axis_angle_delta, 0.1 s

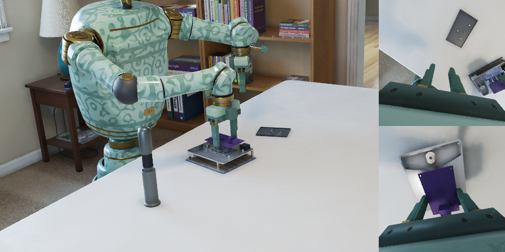R 564 -90 836, -1 2 -100, 17 99 2, 70. L 459 189 922, 0 0 -100, 50 -86 0, 34. Base. Camera 1507 -1424 1476, -59 73 -34, 79 61 -8

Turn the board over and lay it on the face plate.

right position: 0.3 -0.3 -0.7; rotation: -0.88 -0.11 0.47 0.6; gripper: 6.4
left position: 0.0 0.0 0.0
base: 0.0 0.0 0.0
